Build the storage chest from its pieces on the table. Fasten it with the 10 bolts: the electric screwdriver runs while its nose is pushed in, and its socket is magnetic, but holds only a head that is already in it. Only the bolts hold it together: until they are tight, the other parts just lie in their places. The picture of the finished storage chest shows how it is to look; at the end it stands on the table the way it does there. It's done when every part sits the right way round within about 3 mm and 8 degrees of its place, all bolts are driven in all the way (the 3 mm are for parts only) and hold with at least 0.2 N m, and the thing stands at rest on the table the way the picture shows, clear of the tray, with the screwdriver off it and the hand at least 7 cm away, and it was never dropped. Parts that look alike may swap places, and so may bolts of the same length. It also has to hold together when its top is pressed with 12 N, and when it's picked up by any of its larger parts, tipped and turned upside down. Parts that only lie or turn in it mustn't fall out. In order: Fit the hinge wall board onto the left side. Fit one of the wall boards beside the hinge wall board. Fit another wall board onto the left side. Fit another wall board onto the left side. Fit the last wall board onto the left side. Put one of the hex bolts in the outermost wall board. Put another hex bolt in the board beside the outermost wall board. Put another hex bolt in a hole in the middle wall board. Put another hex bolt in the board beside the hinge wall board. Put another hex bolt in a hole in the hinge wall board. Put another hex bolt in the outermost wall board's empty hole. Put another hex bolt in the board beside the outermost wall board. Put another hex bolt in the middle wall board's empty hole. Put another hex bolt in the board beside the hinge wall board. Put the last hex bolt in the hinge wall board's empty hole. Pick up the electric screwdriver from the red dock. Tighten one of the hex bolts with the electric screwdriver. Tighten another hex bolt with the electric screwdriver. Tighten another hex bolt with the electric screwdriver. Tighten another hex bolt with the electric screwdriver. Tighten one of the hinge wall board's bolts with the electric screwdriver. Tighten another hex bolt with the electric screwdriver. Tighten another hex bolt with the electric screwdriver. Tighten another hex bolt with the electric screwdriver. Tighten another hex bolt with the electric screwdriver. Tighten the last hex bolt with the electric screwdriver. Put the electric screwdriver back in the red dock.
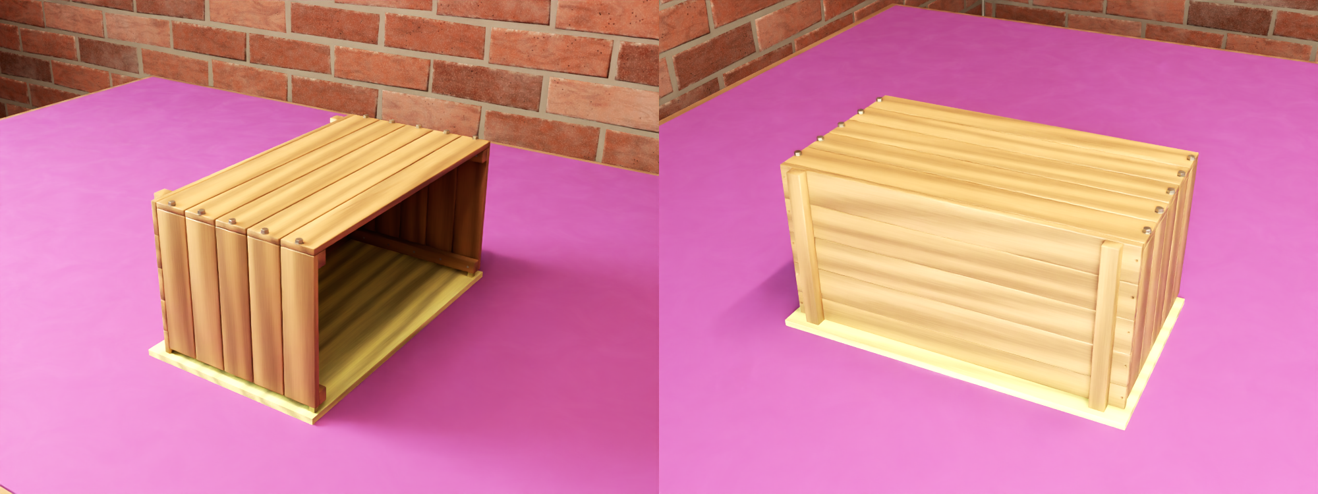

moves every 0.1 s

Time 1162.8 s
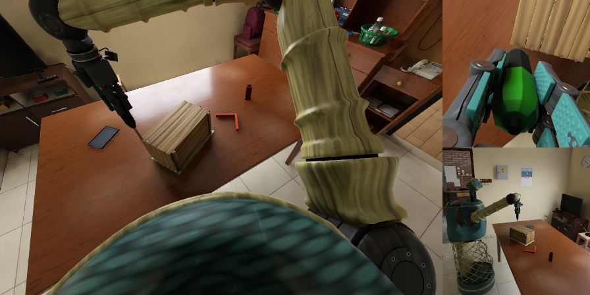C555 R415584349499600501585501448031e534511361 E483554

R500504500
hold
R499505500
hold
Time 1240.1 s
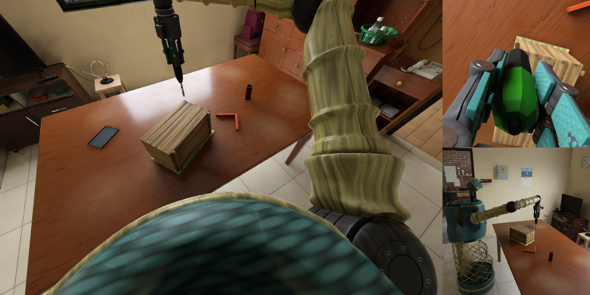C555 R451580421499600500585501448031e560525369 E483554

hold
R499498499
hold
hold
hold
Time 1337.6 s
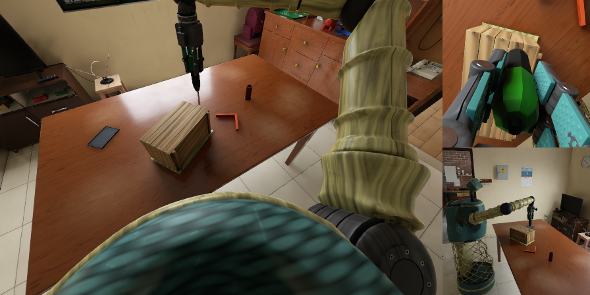C555 R473581405499600500585501448031e587523364 E483554

hold
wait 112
R504499497
R509499495
R514500493
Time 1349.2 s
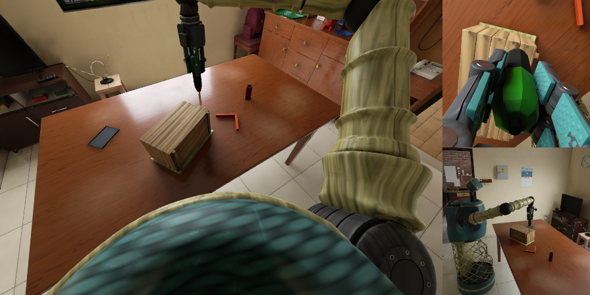C555 R476581403499600501585501448031e589523363 E484554

R516501491
R512501493e513504497
R507501496
R503501499
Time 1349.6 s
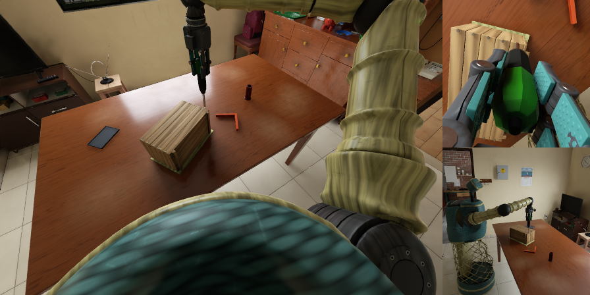C555 R480582401499600501585501448031e594524361 E483554

R500501499
R499502498
R499502499
R500504499
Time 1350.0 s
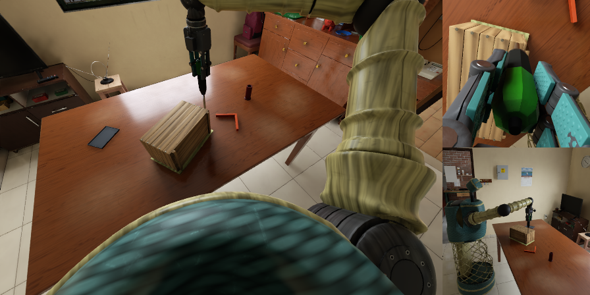C555 R480583401499600500585501448031e594524362 E483554

R500507500
R500506499
R499506499
hold
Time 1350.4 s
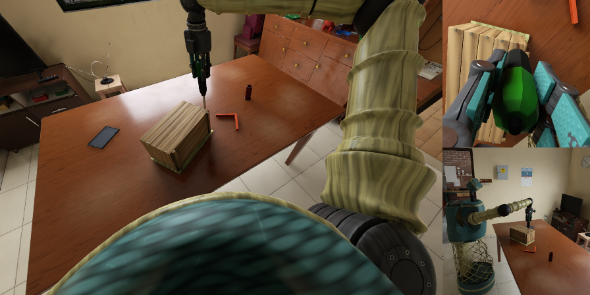C555 R480584401499600501585501448031e595525362 E483554

hold
hold
hold
hold
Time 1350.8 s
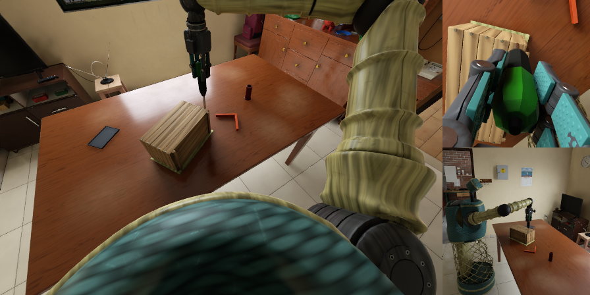C555 R480584401499600501585501448031e594525362 E483554

hold
R500504500
hold
R499505500
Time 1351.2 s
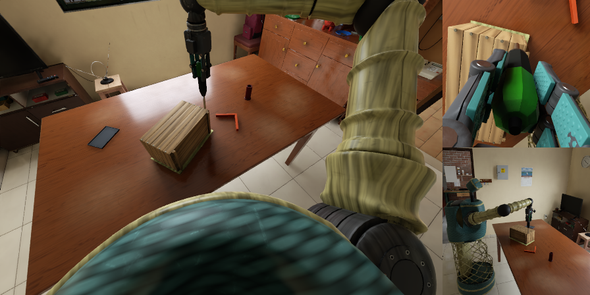C555 R480584401499600501585501448031e595525362 E483554

R499506501
hold
hold
hold
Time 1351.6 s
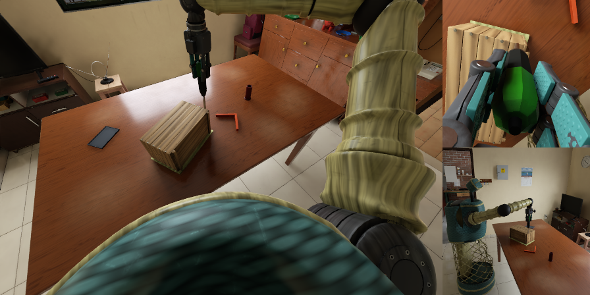C555 R480585401499600500585501448031e594525362 E483554

hold
hold
hold
hold
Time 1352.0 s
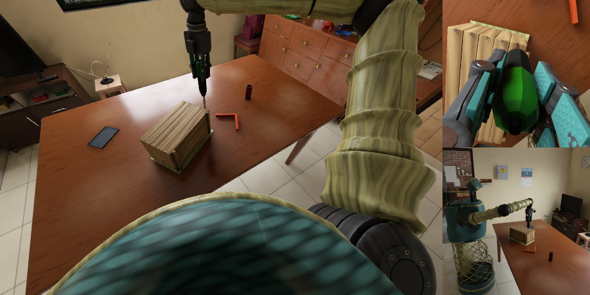C555 R480585401499600500585501448031e594525362 E483554

hold
hold
R500505500
hold
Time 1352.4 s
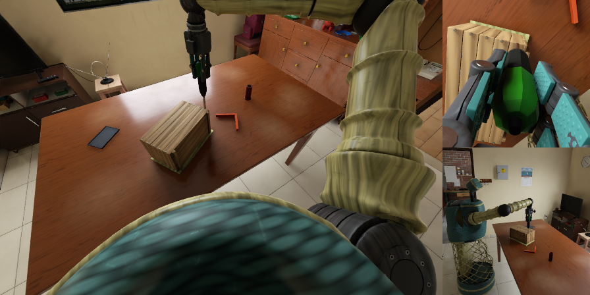C555 R480585401499600501585501448031e594525362 E483554

R500506500
hold
hold
hold
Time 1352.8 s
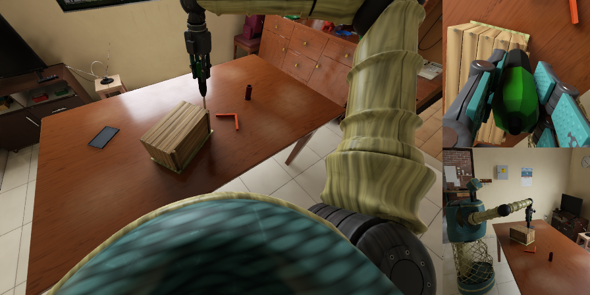C555 R480585401499600501585501448031e595525362 E483554

hold
hold
hold
hold
